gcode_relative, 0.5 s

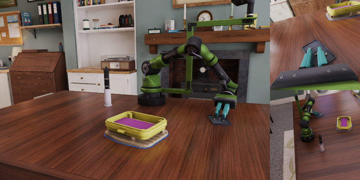R 184 395 25, 88 -18 -44, -20 -98 0, 20. Camera 1210 401 343, -90 -38 -20, -38 92 -2

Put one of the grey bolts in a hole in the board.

G91 G1 X1.9 Y0.6 Z-3.5 A0.1 B0.0 C0.0 S20.4
